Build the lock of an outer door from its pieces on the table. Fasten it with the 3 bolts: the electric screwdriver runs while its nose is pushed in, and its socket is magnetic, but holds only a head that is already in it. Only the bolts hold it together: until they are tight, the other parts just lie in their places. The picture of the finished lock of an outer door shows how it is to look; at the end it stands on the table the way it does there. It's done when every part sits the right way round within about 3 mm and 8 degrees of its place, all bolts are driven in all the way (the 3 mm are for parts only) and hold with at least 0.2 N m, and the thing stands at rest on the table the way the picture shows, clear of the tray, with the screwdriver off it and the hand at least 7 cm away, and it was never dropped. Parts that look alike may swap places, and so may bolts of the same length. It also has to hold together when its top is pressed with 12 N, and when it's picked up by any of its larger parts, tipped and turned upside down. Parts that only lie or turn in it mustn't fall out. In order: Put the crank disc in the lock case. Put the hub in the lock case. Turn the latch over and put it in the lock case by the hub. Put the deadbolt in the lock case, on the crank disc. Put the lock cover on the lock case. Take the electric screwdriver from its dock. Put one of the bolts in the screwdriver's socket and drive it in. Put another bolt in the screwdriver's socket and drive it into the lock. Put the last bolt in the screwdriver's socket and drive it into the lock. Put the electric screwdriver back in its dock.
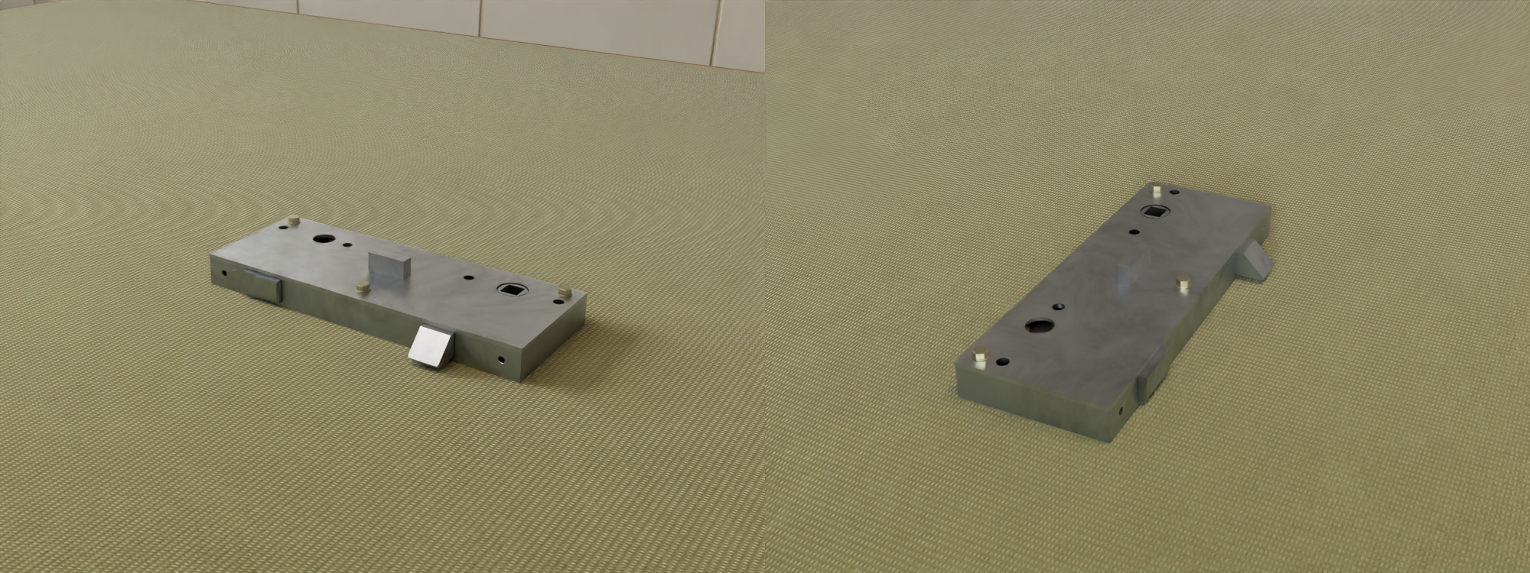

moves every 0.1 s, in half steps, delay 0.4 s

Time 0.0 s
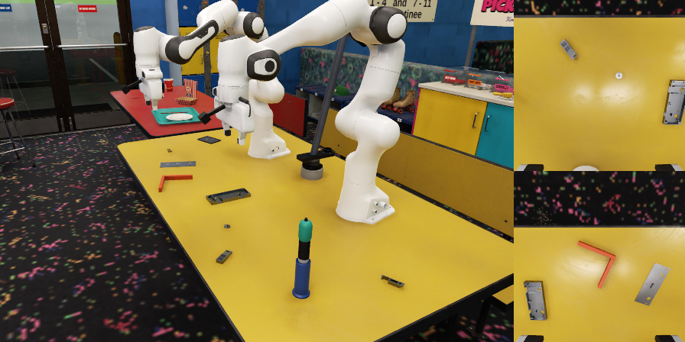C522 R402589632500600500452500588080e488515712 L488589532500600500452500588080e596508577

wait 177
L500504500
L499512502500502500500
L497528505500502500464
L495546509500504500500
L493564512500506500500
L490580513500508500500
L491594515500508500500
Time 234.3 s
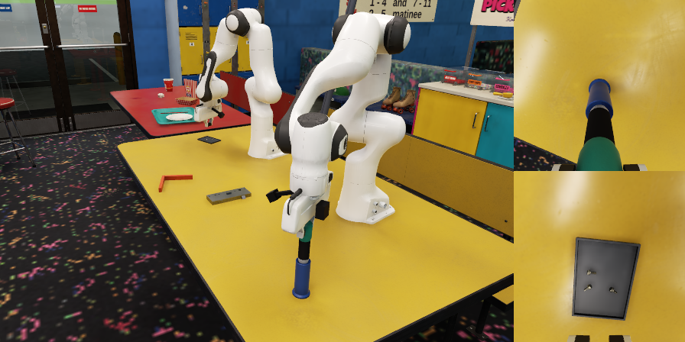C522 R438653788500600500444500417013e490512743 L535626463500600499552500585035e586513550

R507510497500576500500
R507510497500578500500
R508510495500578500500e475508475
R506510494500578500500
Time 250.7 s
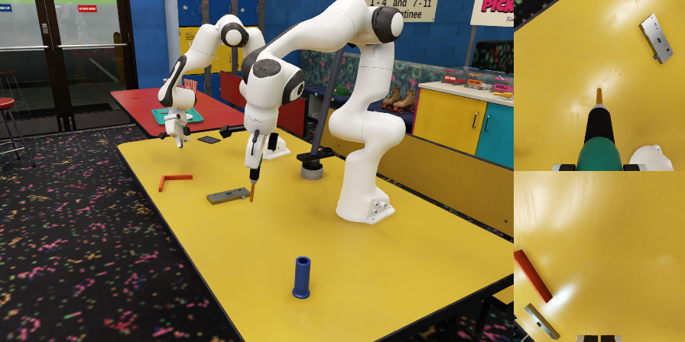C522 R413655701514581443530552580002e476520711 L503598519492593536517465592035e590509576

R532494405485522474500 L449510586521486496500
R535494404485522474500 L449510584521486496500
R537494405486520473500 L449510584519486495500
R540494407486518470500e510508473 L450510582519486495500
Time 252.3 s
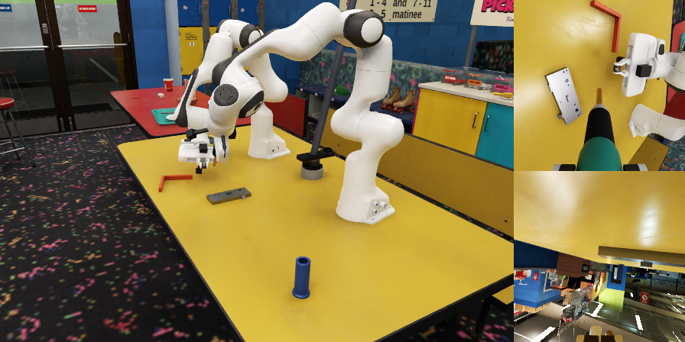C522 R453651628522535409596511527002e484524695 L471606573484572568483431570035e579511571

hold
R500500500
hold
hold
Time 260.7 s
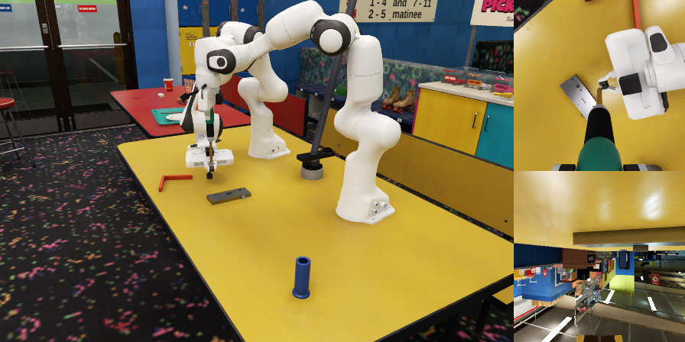C522 R460650620522527406597500523002e486525691 L459596620501600499510501599035e566515575

hold
hold
hold
hold
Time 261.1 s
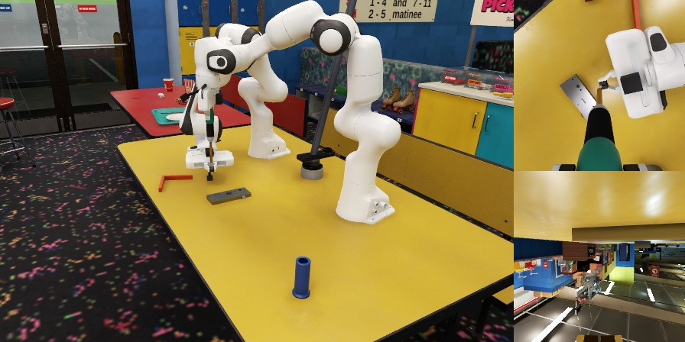C522 R460650620522520405597500523002e484527689 L459596620501600499510501599035e566515575

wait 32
L500504500
L501512503
L501520503
L501520503
L499516502
R500498500 L499510502
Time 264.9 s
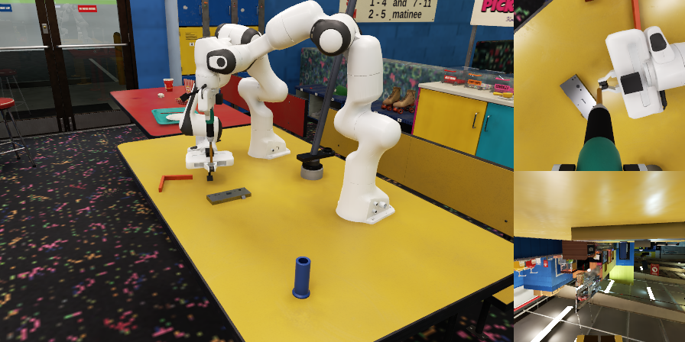C522 R460650620522520405597500523002e484527689 L459596620501600499510501599035e566515575

L500506500
hold
R500500500 L500500500
hold
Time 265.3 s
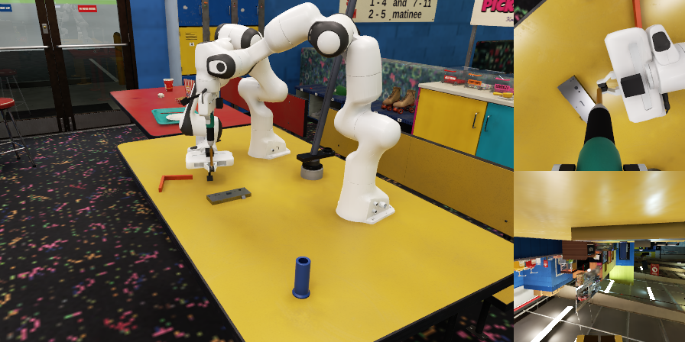C522 R460650620522520405597500523002e484527689 L459600620501600499510501599035e565515574

hold
hold
hold
hold
hold
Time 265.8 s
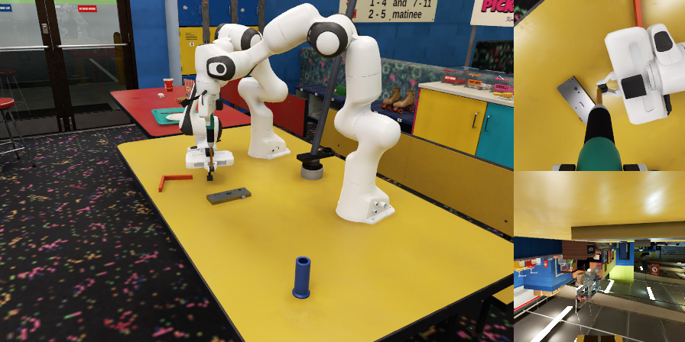C522 R460650620522520405597500523002e484527689 L459602620501600499510501599035e564516574

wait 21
R500500500500500500514
R500500500500500500510
hold
hold
hold
hold
hold
hold
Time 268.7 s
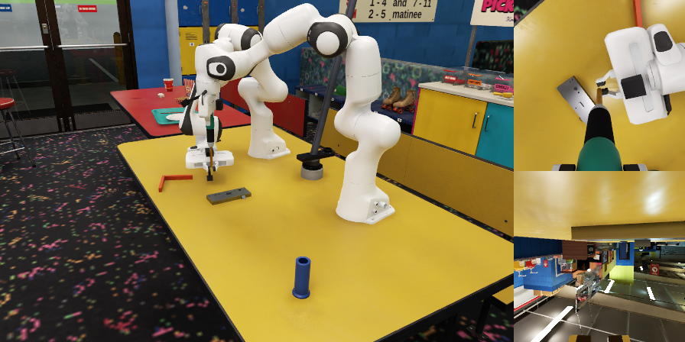C522 R460650620522520405597500523012e484527689 L459602620501600499510501599035e564516574

hold
hold
hold
hold
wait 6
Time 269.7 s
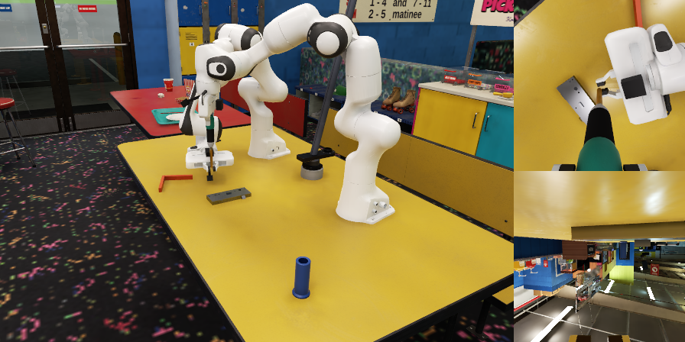C522 R460650620522520405597500523012e484527689 L459602620501600499510501599035e564516574

hold
hold
hold
hold
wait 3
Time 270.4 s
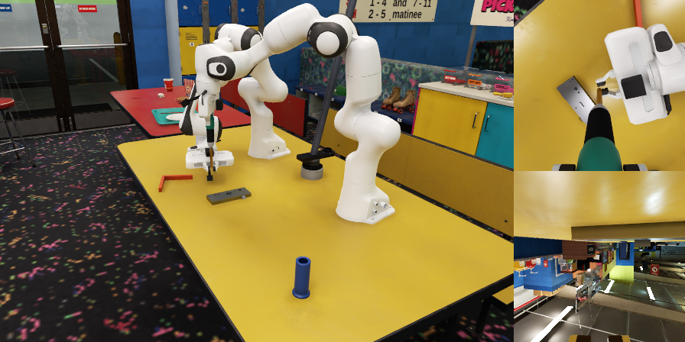C522 R460650620522520405597500523012e484527689 L459602620501600499510501599035e564516574

hold
R500500504 L500496500
R497498512 L500494500
R493496524 L499492497500504500500
R489492533 L500492493500510500500
R480492544504500500500 L498496487500522500500
R471494555506500501500 L498504480500534500500
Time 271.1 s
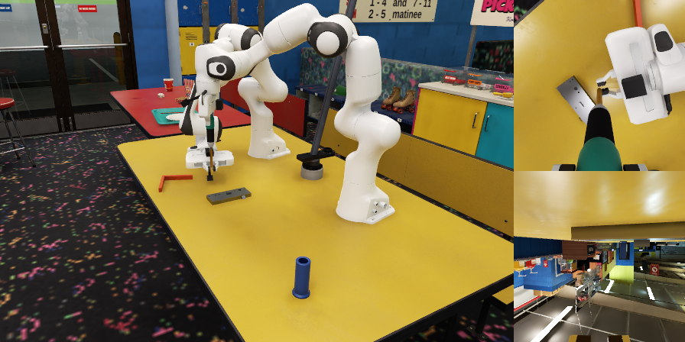C522 R460650621522520405597500523012e484527689 L459601621501600499510501599035e564516574

R461498560511500502500 L497516470500548500500
R450500563515500502505 L495526462500562500500
R440504567518498504500 L496534457500570500500
R434508570518500504500 L497536456502572501500
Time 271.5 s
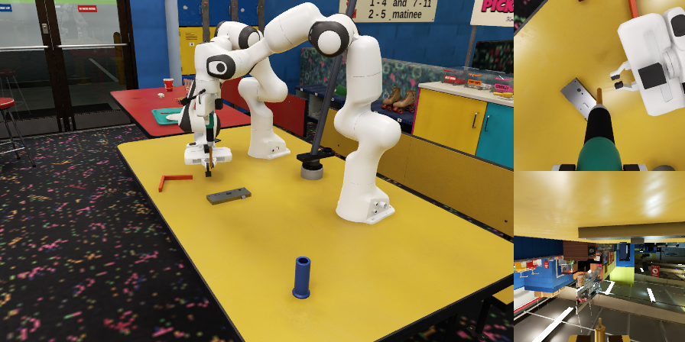C522 R457649629522522405597499522012e483525693 L459600619501600499522501597035e565515574

R433508571521500504500 L496536457502566501500e492506471
R433508571523500505500 L497536463500556500500
R438506575523500505500e495496516 L498534473500542500500
R445506579523500505500 L499532483500530500500
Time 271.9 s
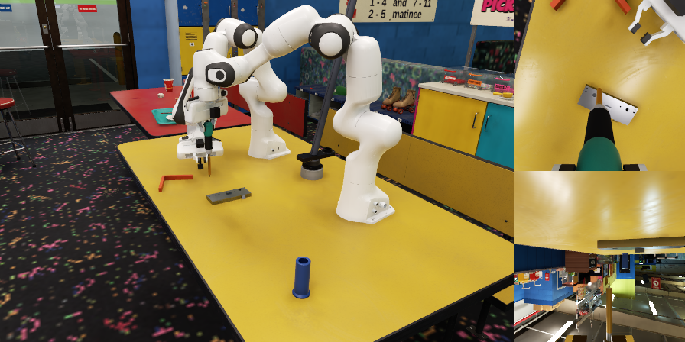C522 R446649642522533408597499523017e481523699 L458607611500600499565500576035e564516571

R453504584523500505500 L499526490500516500500
R456504590523502505500 L499520497
R461506594523502505500 L500514500
R464508597523500505500 L500510500500502500500
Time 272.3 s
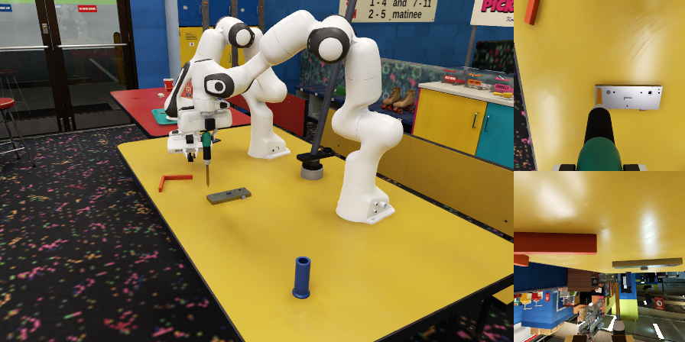C522 R431651660520549415597498523017e479521705 L458615603500600499590500544035e561518565

R466506597523500505500
R466506597523500505500e495498511
R465506596522500506500
R468508598523500505500
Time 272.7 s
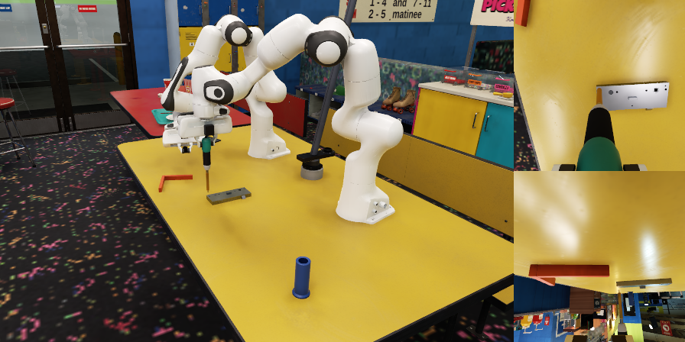C522 R424652678518561423598498521017e478520709 L458619603500600500591500542035e560519563

R474506599523502505500
R483506600523502505500
R495506600525500506500
R507508600525500506500e502496508
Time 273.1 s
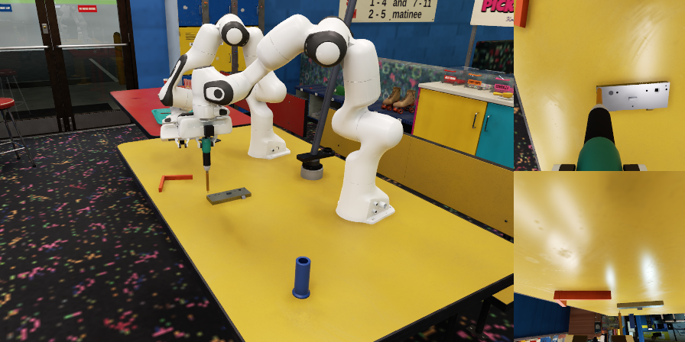C522 R416653701515575435598498521017e476520713 L458619603500600500591500541035e559519563

R514508600523500505500
R515508601523500505500
R517506602523502505500
R518506600523502505500
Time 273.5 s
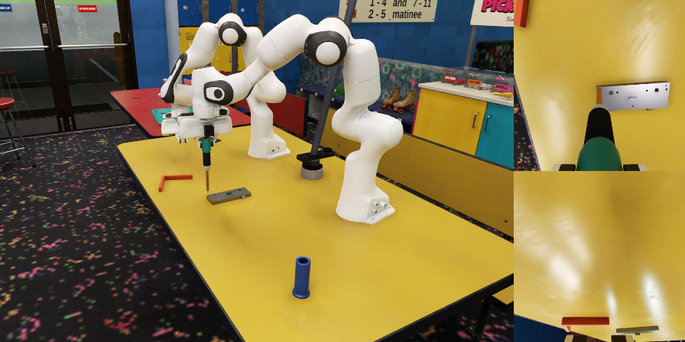C522 R414654720513584447598498520017e476519715 L458619603500600500591500541035e559519563

R521506600523500505500
R524506599523500505500e491504499
R529506598523502505500
R539508594525502506500
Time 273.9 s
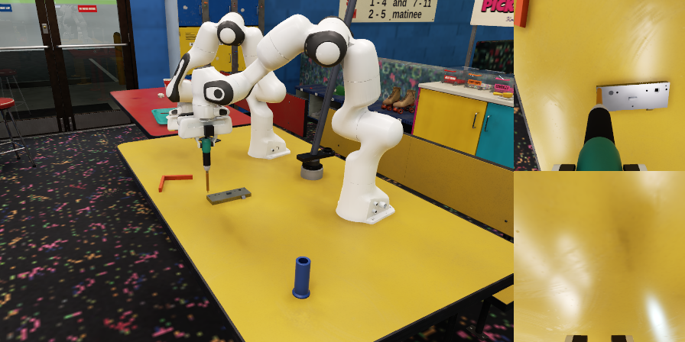C522 R417655742509592461598499519017e476519718 L458619603500600500591500541035e559519563

R547508592525500506500
R553506586523500505500
R554508580521502504500
R551512574521502504500
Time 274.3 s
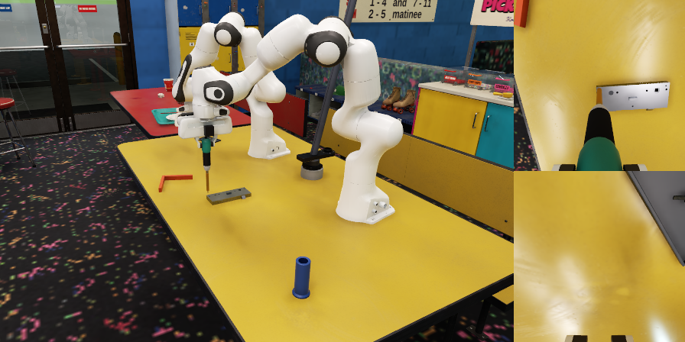C522 R423657763505597476598499518017e474519719 L458619603500600500591500541035e559519563

R541520560518500504500
R531528545513500501500
R519530526509502501500
R510530513
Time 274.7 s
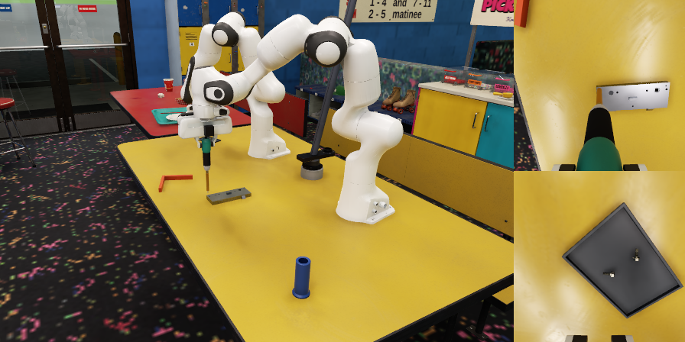C522 R434658780501600491598500517017e473519722 L458619603500600500591500541035e559519563

R504524505e472520497
R502516501
hold
R500502500
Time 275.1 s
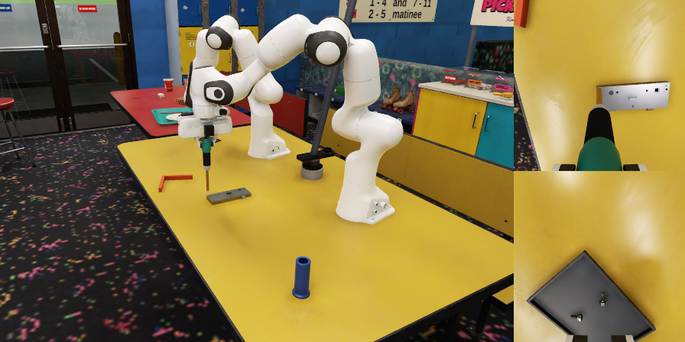C522 R439664789499600500599501517017e466523725 L458619603500600500591500541035e559519563

hold
hold
hold
hold
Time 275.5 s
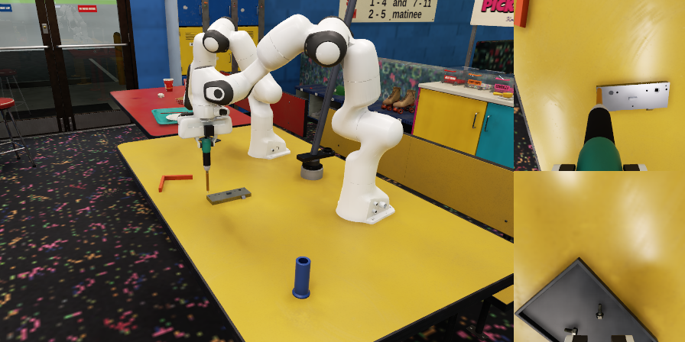C522 R440667789500600500599500517017e462526725 L458619603500600500591500541035e559519563

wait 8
R500500500
hold
hold
hold
hold
hold
hold
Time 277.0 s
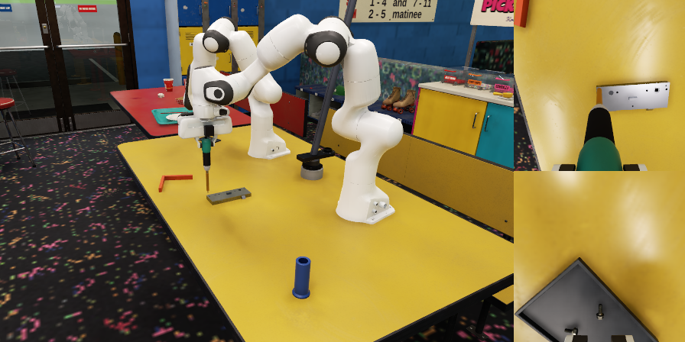C522 R440667789500600500599500517017e462526725 L458619603500600500591500541035e559519563

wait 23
L501500498
L502504497
L503506495
L501506494
L501504494
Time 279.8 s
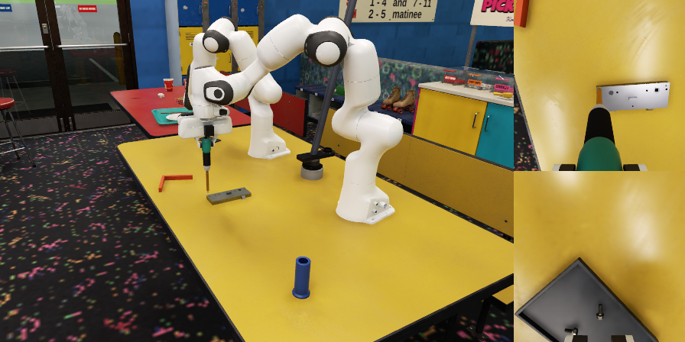C522 R440667789500600500599500517017e462526725 L458619603500600500591500541035e559519563

L502502497
hold
hold
hold
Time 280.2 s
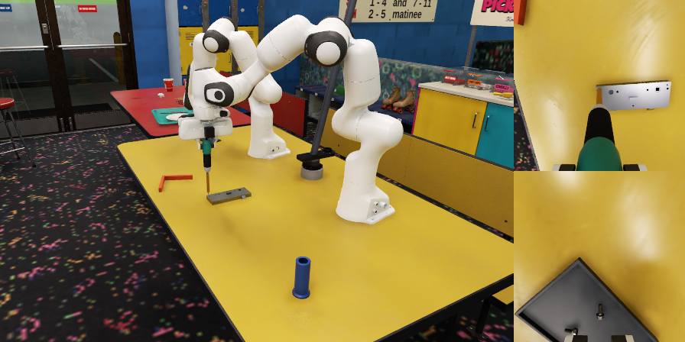C522 R440667789500600500599500517017e462526725 L458621602500600500591500541035e559519563

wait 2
L500500500
L500502500
L500504500
L500504500
L500504500
L500502500
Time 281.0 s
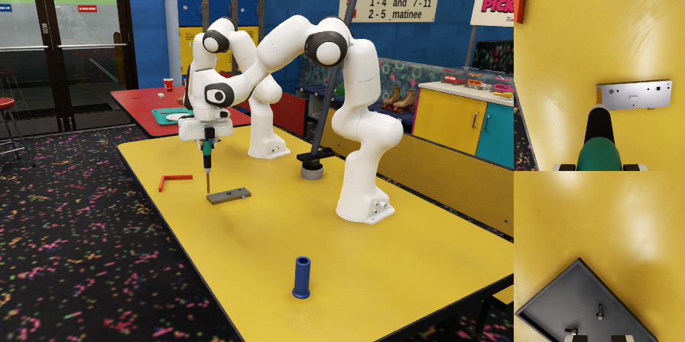C522 R440667789500600500599500517017e462526725 L458621601500600500591500541035e559519563

hold
hold
hold
hold
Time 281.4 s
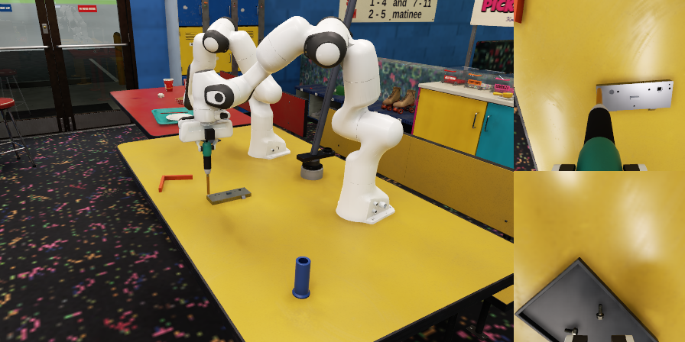C522 R440667789500600500599500517017e462526725 L458622601500600500591500541035e559520562

hold
L500502500
L500504500
L500506500
L500508500
hold
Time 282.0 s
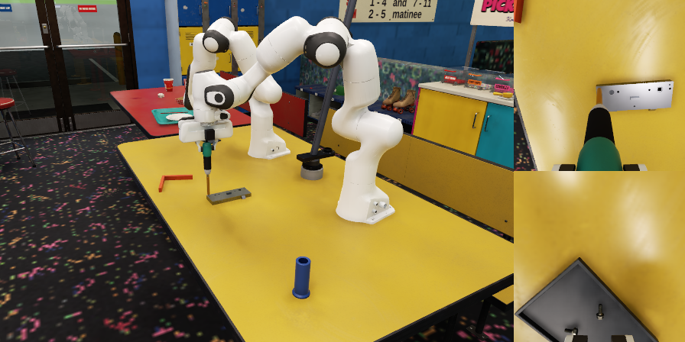C522 R440667789500600500599500517017e462526725 L458623601500600500591500541035e559520562

L500506500
L500506500
L500508500
hold
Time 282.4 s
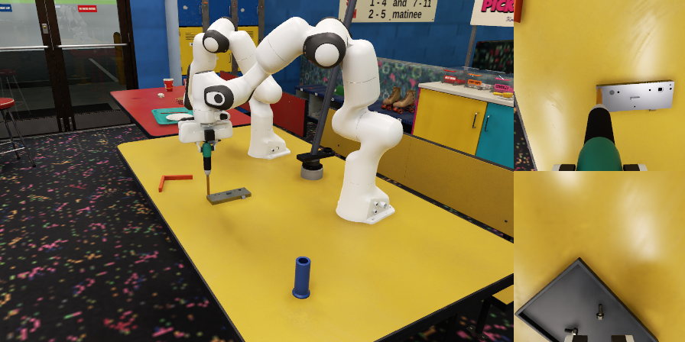C522 R440667789500600500599500517017e462526725 L458623601500600500591500541035e558520562

L500508500
hold
L501508498
hold
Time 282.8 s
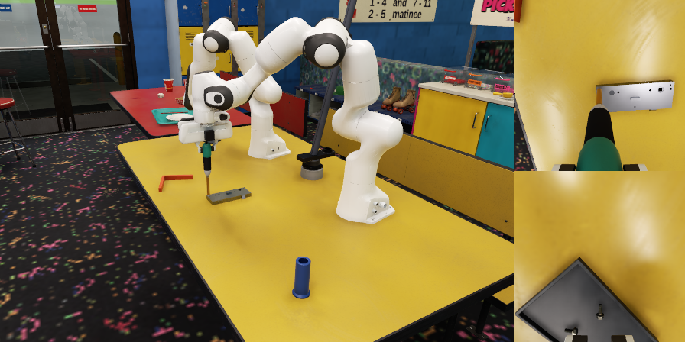C522 R440667789500600500599500517017e462526725 L458624601500600499591500541035e558520562

hold
hold
hold
Le504494521
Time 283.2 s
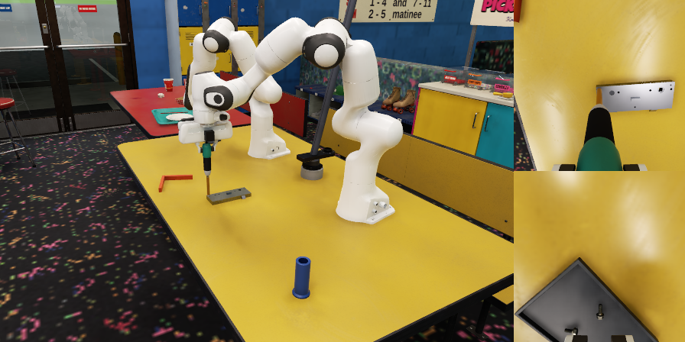C522 R440667789500600500599500517017e462526725 L458624601500600500591500541035e558520562

hold
L502506501499500502500
hold
hold
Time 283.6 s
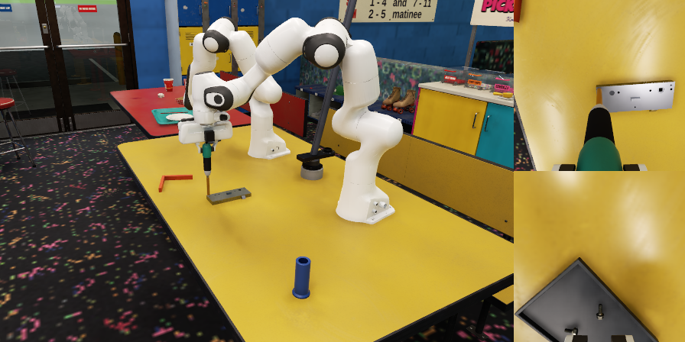C522 R440667789500600500599500517017e462526725 L458624601500600500591500541035e558520563

R500500500
hold
hold
hold
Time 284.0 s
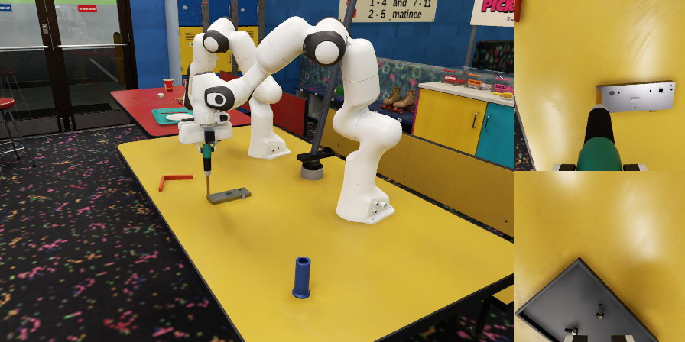C522 R440667789500600500599500517017e462526725 L458624601500600500591500541035e558519565

hold
hold
L500508500
L500506500
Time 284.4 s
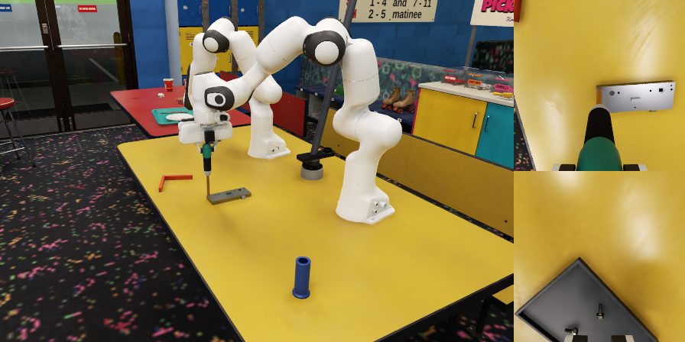C522 R440667789500600500599500517017e462526725 L458624601500600500591500541035e558519565

hold
hold
hold
hold
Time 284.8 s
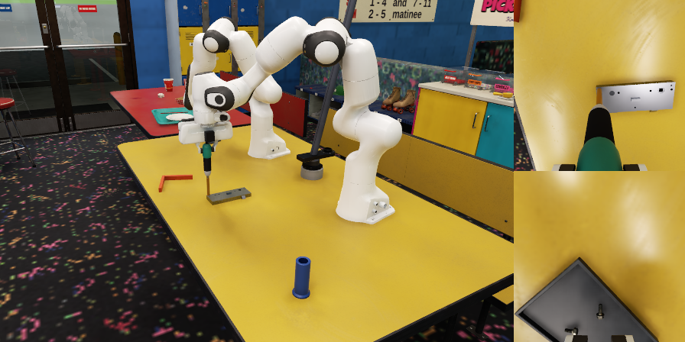C522 R440667789500600500599500517017e462526725 L458624601500600499591500541035e558520565

hold
hold
L501506498
hold
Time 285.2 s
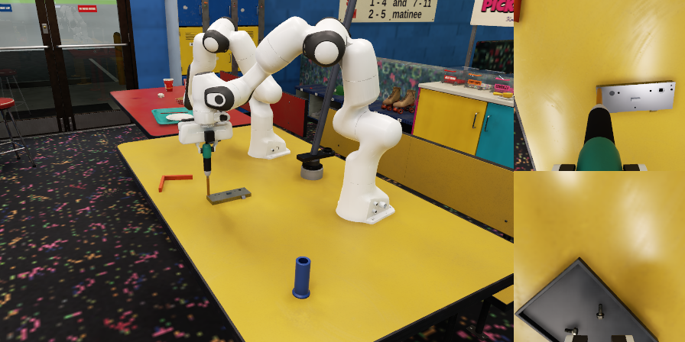C522 R440667789500600500599500517017e462526725 L458624601500600499591500541035e558520565

hold
L500506500
hold
L500508500
hold
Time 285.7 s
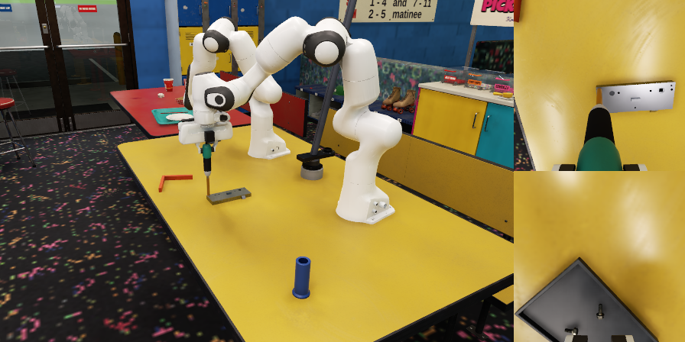C522 R440667789500600500599500517017e462526725 L458624601500600500591500541035e558520565

hold
hold
hold
L501508498
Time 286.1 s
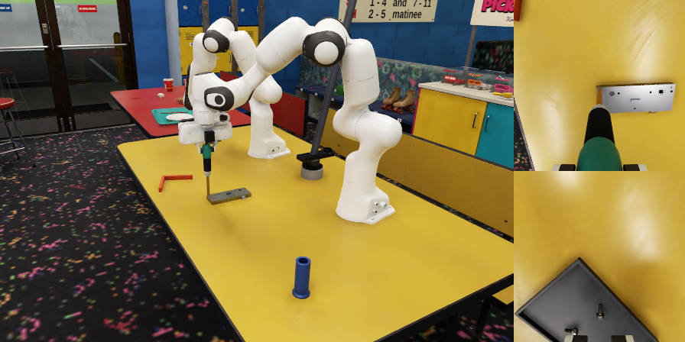C522 R440667789500600500599500517017e462526725 L458624601500600500591500542035e558520565

hold
hold
hold
hold
hold
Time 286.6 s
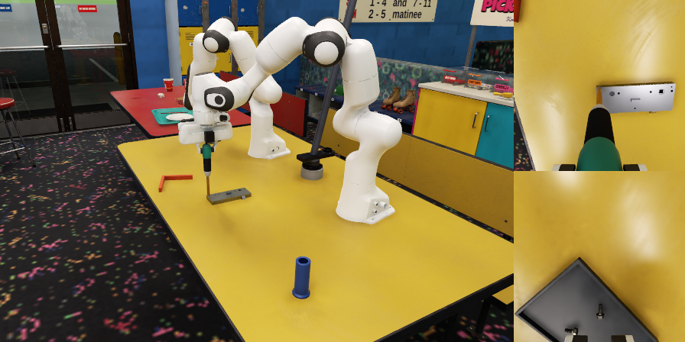C522 R440667789500600500599500517017e462526725 L458625601500600500591500541035e558520565

hold
L501508498499498502500
L500508500499494502500
L500506500499492502500
L501506498499492502500
L501484498501494503500
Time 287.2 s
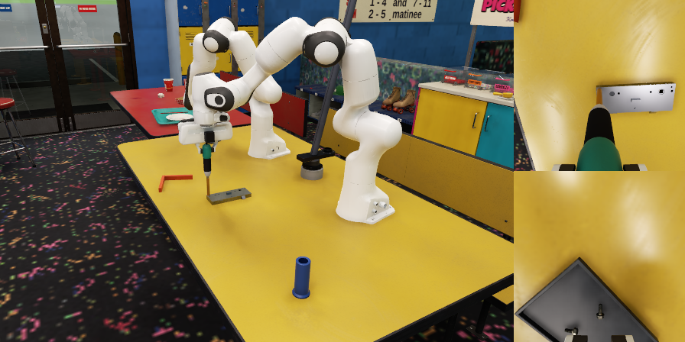C522 R440667789500600500599500517017e462526725 L458625601500600500591500541035e558520565

L501452498
L500446500
L500466500
hold
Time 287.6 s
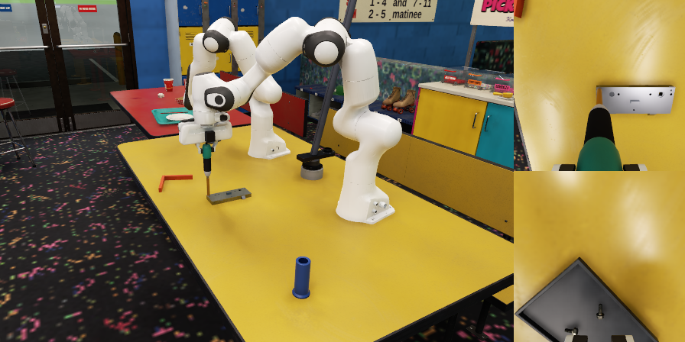C522 R440667789500600500599500517017e462526725 L458624601500600500589500546035e558520565

L498498499
hold
hold
hold
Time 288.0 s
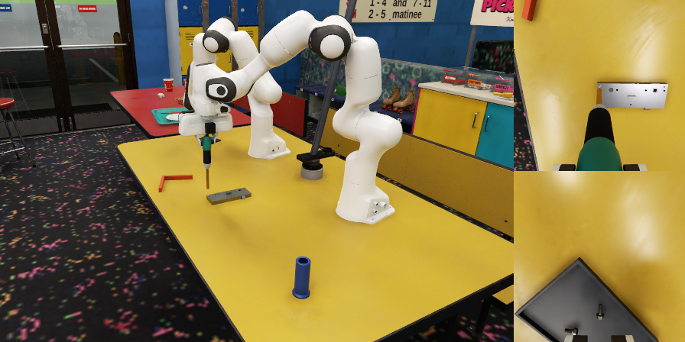C522 R440667789500600500599500517017e462526725 L458617601499600500589501547035e563517568

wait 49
R500502500500500500494
R500508500500502500500
R500514500500504500500
R500520500500504500500
R500520500500504500500
R502516501
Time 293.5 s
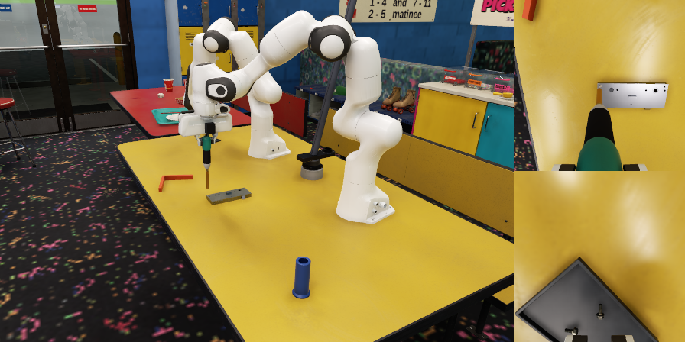C522 R440667789500600500599500517014e461527725 L458617601499600500588501547035e562517567

R500508500
R500504500
R500502500
R500502500
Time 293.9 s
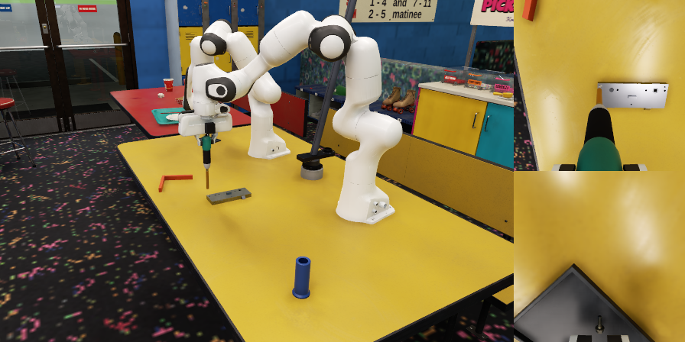C522 R440671789500600500599500514011e458529725 L458617601499600500589501547035e563517567

R500502500
R500502500
R500502500
hold
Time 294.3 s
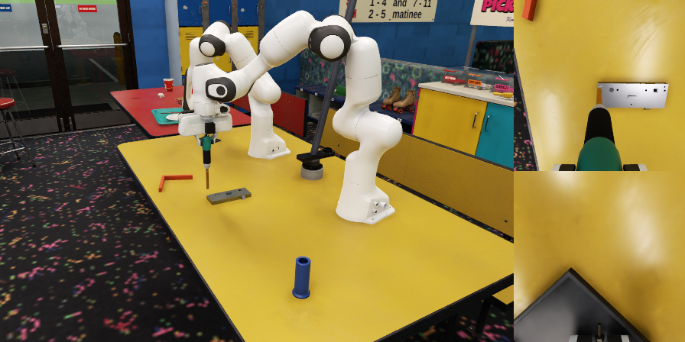C522 R440672789500600500599500514011e457530725 L458617601499600500589501547035e562517567

hold
hold
R500500500
R500500500500500500497
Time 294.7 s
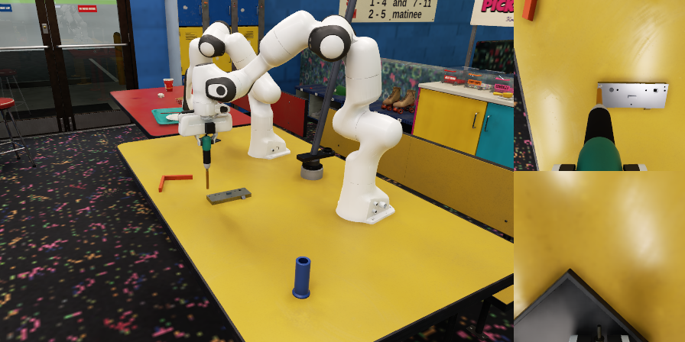C522 R440672789500600500599500514011e457531725 L458617601499600500589501547035e562517567

R500500500500500500506
R500500500500500500497
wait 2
R500500500500500500506
hold
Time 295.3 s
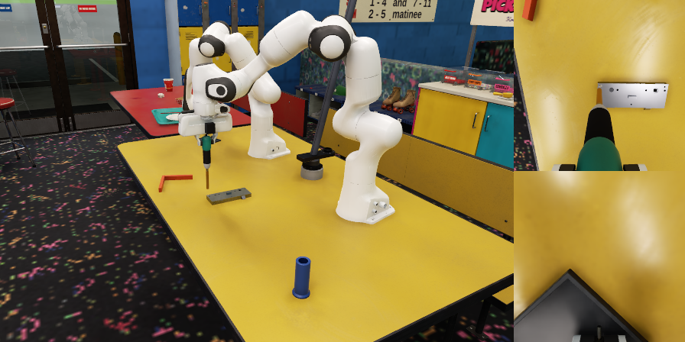C522 R440672789500600500599500514007e456531725 L458617601499600500589501547035e562517567

hold
hold
hold
hold
